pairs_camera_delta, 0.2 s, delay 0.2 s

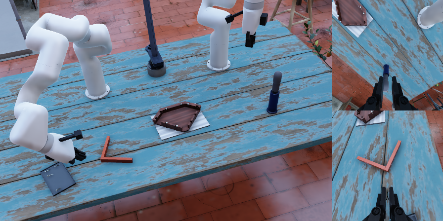R -341 176 1384, 59 37 72, 33 70 -64, 6. L 345 -289 1446, 8 74 66, 43 -63 65, 17. Camera 1113, -7 -74 -67

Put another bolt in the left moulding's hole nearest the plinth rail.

R: position x=+65 y=-46 z=+28 rotation rx=+0.6 ry=-4.0 rz=+16.8 grip=-6 | L: position x=+0 y=+0 z=+0 rotation rx=-0.1 ry=+0.0 rz=+0.0
